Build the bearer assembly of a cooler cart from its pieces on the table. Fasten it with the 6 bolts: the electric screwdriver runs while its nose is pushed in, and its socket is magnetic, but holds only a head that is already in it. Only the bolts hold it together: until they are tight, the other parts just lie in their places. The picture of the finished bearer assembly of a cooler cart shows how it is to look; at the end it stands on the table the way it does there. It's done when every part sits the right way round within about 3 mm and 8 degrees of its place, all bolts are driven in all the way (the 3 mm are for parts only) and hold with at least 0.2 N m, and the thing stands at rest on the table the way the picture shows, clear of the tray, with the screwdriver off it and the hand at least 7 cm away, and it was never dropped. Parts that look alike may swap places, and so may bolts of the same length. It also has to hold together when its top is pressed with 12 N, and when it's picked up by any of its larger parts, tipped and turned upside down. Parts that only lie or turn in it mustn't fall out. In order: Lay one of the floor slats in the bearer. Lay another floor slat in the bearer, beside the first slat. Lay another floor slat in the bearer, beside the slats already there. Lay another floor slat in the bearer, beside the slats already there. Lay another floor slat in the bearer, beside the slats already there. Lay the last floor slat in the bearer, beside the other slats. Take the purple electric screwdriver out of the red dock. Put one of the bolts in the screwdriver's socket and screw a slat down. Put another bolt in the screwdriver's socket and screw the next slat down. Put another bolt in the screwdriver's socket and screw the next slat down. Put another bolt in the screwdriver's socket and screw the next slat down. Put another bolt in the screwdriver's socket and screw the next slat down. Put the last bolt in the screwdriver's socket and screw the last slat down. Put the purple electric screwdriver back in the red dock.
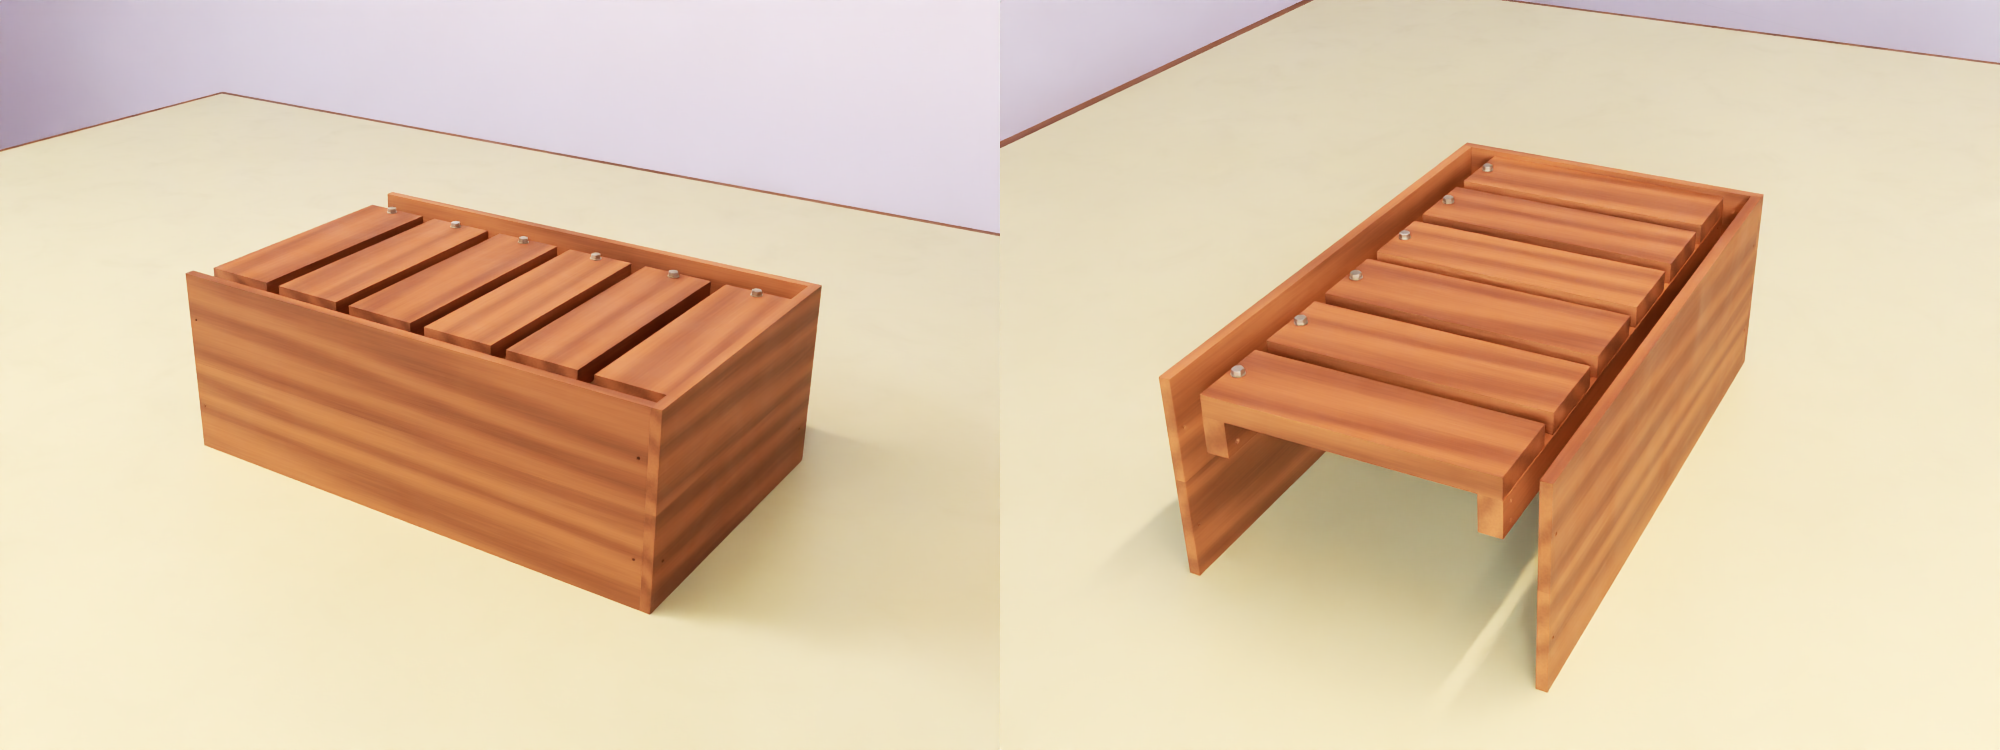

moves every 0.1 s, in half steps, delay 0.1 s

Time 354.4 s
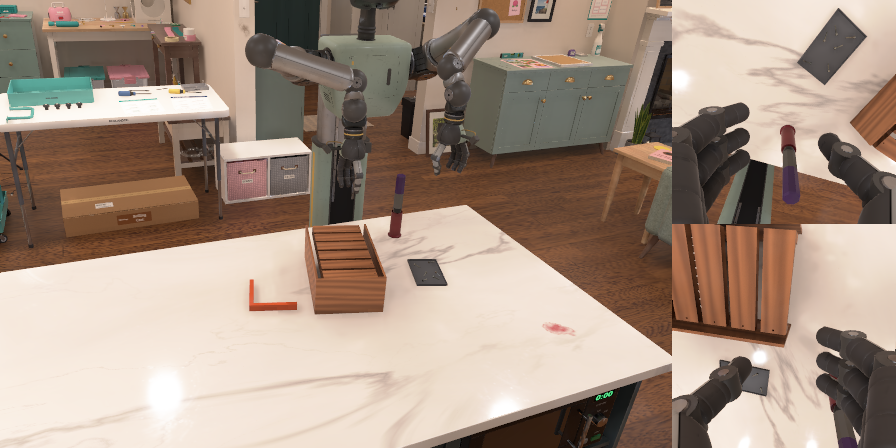C528 R521685668504599486468515593055t500463645i523535646m500536647r477535646e448591683 L592671673500600499421499438059t500539645i523463646m500463646r477463646e619573741

R573466555508484502500e580446503
R576468559507484504500
R578478561507484504500
R577488563508484502500
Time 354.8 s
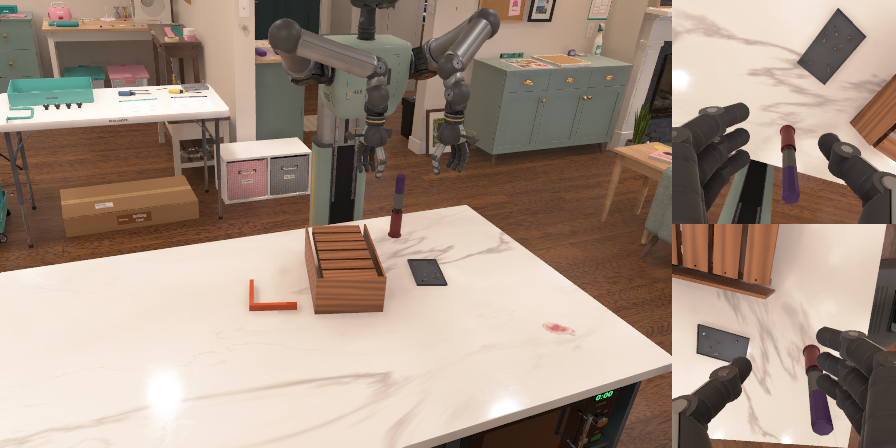C528 R537678680502600491456509590055t500463645i523535646m500536647r477535646e465581683 L592671673500600499421499438059t500539645i523463646m500463646r477463646e619572741

R578494565508484500500e585494503
R578500567508484502500
R569506561506486502500
R558510549506488500500
